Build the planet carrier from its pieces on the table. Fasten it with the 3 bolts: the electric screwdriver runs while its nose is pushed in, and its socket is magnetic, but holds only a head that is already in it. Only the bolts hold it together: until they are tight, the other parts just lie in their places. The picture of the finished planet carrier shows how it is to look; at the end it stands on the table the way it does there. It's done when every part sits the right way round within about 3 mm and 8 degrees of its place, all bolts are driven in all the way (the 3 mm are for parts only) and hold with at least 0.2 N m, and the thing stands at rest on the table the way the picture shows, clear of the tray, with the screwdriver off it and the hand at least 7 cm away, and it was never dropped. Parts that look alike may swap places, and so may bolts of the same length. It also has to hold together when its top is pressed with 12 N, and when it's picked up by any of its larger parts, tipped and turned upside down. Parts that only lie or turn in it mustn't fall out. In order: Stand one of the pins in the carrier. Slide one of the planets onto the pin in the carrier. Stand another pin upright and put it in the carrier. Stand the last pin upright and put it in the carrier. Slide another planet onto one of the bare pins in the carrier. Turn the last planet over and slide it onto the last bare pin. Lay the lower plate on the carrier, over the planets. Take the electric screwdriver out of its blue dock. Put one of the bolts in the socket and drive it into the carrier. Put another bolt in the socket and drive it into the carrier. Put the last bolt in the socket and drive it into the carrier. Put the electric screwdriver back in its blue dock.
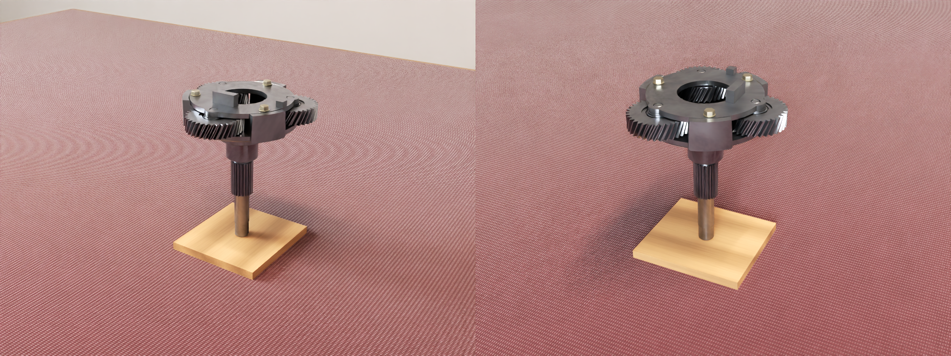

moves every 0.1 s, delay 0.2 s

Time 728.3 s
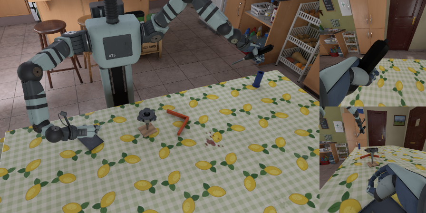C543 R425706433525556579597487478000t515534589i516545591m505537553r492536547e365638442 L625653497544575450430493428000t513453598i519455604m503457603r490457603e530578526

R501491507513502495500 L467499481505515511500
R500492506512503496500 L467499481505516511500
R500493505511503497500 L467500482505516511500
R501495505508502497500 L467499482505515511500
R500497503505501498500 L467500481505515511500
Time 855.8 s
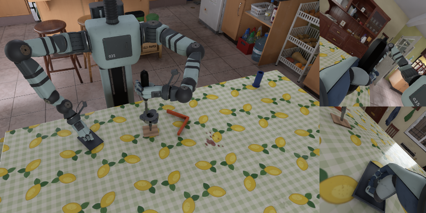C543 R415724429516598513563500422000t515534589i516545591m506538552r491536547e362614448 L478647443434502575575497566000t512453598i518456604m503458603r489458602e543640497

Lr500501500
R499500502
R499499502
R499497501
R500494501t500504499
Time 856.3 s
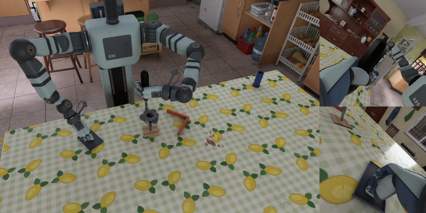C543 R415723429516598513563500422000t515534589i516545591m506538552r491536547e367612446 L478647443434502575575497566000t512453598i518456604m503458603r490458602e543640497

R501492502i501497498
R501492501
R500494501i501496498
hold
hold
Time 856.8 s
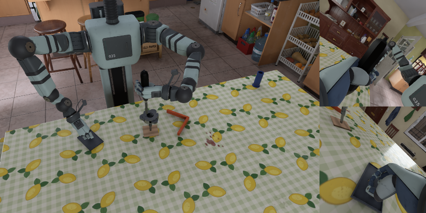C543 R415720429516598513563500422000t515534590i516545591m506538552r491536547e367609447 L478647443434502575575497566000t512453598i518456604m503458603r490458602e543640497

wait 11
Rt501504498
hold
hold
hold
hold
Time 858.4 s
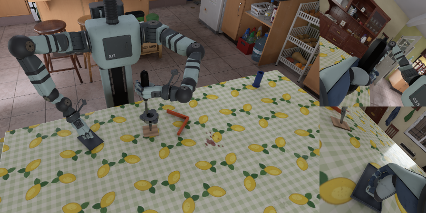C543 R415720429516598513563500422000t515534590i516545591m506538552r491536547e367609447 L478647443434502575575497566000t512453598i518456604m503458603r490458602e543640497

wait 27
R500498501501499499500 L498499503499498501500
R500496502502499497500 L494500506499496503500
R500493503503499494500 L490501508499492506500
R500491505505499492500 L487502510498489508500
R500491505507499490500 L485502512498487509500
R500491505507499488500 L483502513498486510500
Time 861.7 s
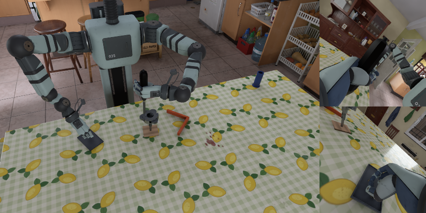C543 R416719430522596518564500423000t515534590i516545591m506538552r491536547e363609449 L475647444428498570570503572000t512453598i518456604m503458603r490458602e547642501

R500491506508499488500 L482502513498485511500
R501491506508499488500 L482502512498485511500
R501491506508498487500 L482502512498485511500
R500492506508498487500 L482502513498485511500
R500491506508499488500 L481501514498485510500
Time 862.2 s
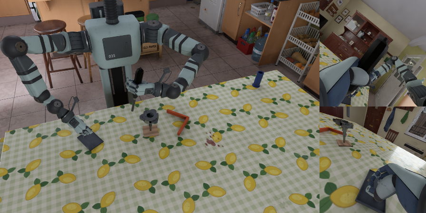C543 R416714433541586532565497424000t515534590i516545591m506538552r491536547e355613452 L465648450414484549546517587000t512453598i518456604m503458603r490458602e552649510

R501491506508499488500 L481501514498486510500
R502491506508499488500 L481502514498486511500
R502491506508498488500 L481503513498486511500
R501491505508498487500 L481502512499485511500
R501491506508499487500t501504498 L480501513499485511500
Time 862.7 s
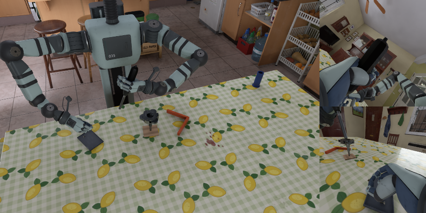C543 R417709436557569545566494425000t515534590i516545591m506538552r491536547e348620454 L455649455409467525517526595000t512453598i518456604m503458603r490458602e550661512

R501492507508499488500 L480502513498486511500
R502492507508499488500 L481503513498486510500
R502491506508499488500 L482504511499487510500e469540500
R502491506507499488500 L482505509499488509500
R502492506507499489500 L483507505499491506500
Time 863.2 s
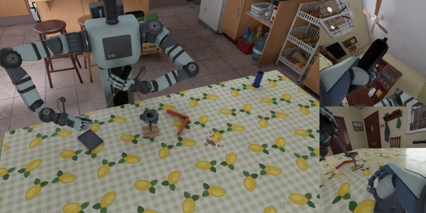C543 R418704439569546555566490426000t515534590i516545591m506538552r491536547e343630456 L445651460414450502485528595000t512453598i518456604m503458603r490458602e537680510

R502493506506499490500 L485509501499494504500
R502495505505499493500 L489508499
R501497503503499496500 L494506499
R501498502 L498502500
R501499502500500499500
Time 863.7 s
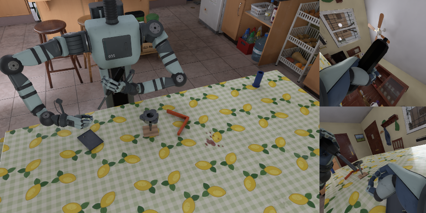C543 R419700441574527561566487426000t515534590i516545591m506538552r491536547e341637457 L437655460419442493472528592000t512453598i518456604m503458603r490458602e526690510

hold
L500499501
R500499501
hold
hold
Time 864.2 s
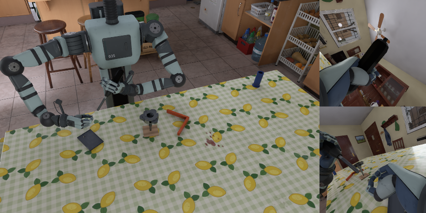C543 R419700441575526561566487426000t515534590i516545591m506538552r491536547e341638457 L437656460419442493472528592000t512453598i518456604m503458603r490458602e526690510

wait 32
Rt502504498
hold
hold
Rt501504498
hold
hold
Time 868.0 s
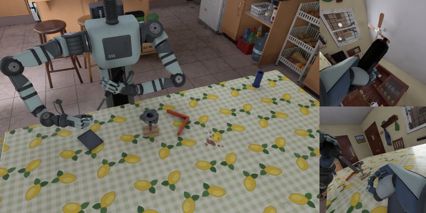C543 R419700441575526561566487426000t516534590i516545591m506538552r491536547e341638457 L437656460419442493472528592000t512453598i518456604m503458603r490458602e526690510

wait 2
Lr500501500
Rt500504498
hold
R501499502499501500500 L499499501501499500500r500500499
R501499502499502499500 L497500499502498501500
R500499502498504498500 L495502497503496502500
R500499502497505497500 L493504496504494502500
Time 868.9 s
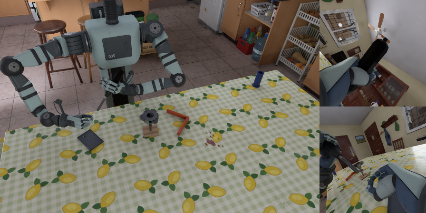C543 R419700442575526560565486425000t516534590i516545591m506538552r491536547e340638457 L436656459419442491471526592000t512453598i518456604m503458603r489458602e524691510

R500499502497505496500 L492505495504494502500
R500499501498505497500 L493505495503495502500
R501499501498504498500 L495504496502497501500
R501499502499502498500 L496503498501498501500
R501499502499501499500 L498502499
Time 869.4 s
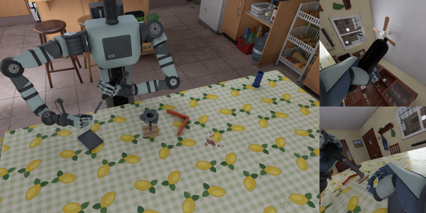C543 R419700441582524553557480420000t516534590i516545591m506538552r491536547e339640459 L433659456423439480462519590000t512453598i518456604m503458603r489458602e516696510

L499501500
hold
hold
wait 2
Ri500497498 Lr500500501
hold
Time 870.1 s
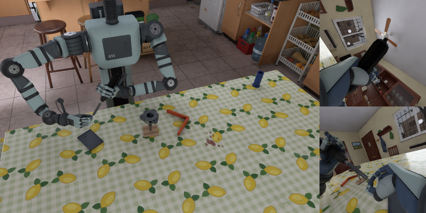C543 R419700442583524551556478420000t516534590i516545591m506538552r491536547e339641459 L432660455424438479460519590000t512453598i518456604m503458603r489458602e515696510

hold
R500498501 Lr500502499
hold
R501499501
hold
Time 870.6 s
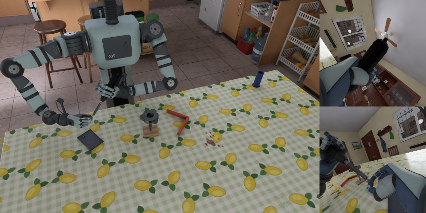C543 R419700441583524551556478420000t516534590i516545591m506538552r491536547e339641459 L432660455424438479460519590000t512453598i518456604m503458603r489457603e515696510

hold
hold
R500499502
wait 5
Rt500504497
hold
hold
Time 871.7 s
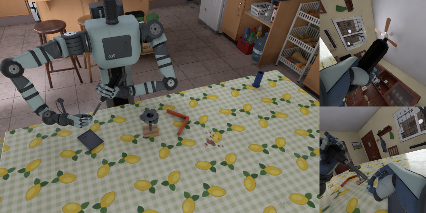C543 R419700442583524551556478420000t516534590i516545591m506538552r491536547e339641459 L432660455424438479460519590000t512453598i518456604m503458603r489458602e515696510

hold
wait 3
Rt499504498
hold
hold
hold
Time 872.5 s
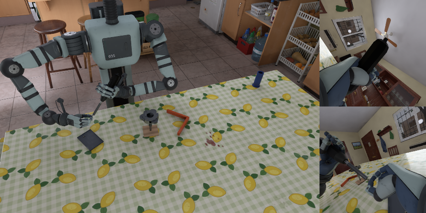C543 R419700442583524551556478420000t516534590i516545591m506538552r491536547e339641459 L432660455424438479460519590000t512453598i518456604m503458603r489458602e515696510

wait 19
Lr501501500
hold
R501498501
hold
R501497501
R501497502
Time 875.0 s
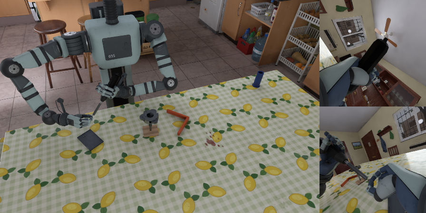C543 R420700441583524551556478420000t515534590i516545591m506538552r491536547e339641459 L432660455424438479460519590000t512453598i518456604m503458603r490458603e515696510

hold
R502498502
hold
hold
R501499501
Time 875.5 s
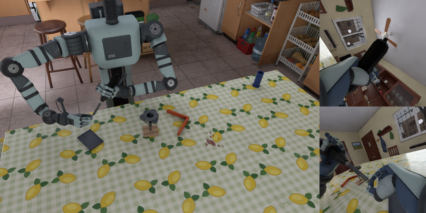C543 R420699442583524551556478420000t515534590i516545591m506538552r491536547e339640459 L432660455424438479460519590000t512453598i518456604m503458603r490458603e515696510

R502500501
R502499501
R502499501
hold
R502499501
hold
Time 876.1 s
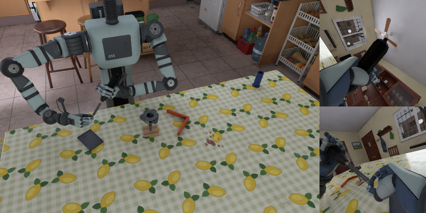C543 R421699441583524551556478420000t515534590i516545591m506538552r491536547e339640458 L432660455424438479460519590000t512453598i518456604m503458603r490458603e515696510

R502499502 L500499501
R501499502500501502500
R501499502500502504500
R500498501500503505500
R500498502500503506500
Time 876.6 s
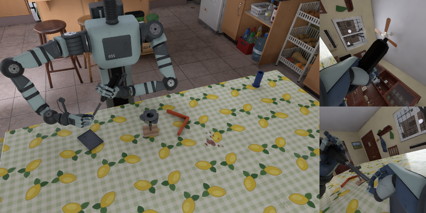C543 R421699442583525551556480419000t514534590i516545591m506538552r491536547e339639459 L432660455424438479460519590000t512453598i518456604m503458603r490458603e515696510

R501498502500503506500t501504498
R501498502500503506500
R501498502500503506500
R501498502500503506500
R500498501e497495504
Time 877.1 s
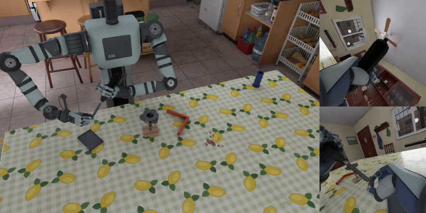C543 R421699442582534546553486416000t514534590i516545591m506538552r491536547e337633461 L432660455424438479460519590000t512453598i518456604m503458603r490458603e515696510

R500498501
hold
hold
hold
hold
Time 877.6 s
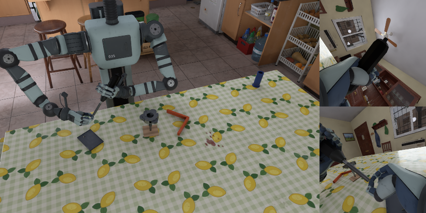C543 R421699442582537544551488415000t514534590i516545591m506538552r491536547e336631462 L432660455424439479460519590000t512453598i518456604m503458603r490458603e515697510

hold
hold
hold
hold
Rt502504498
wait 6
Ri501497499
hold
hold
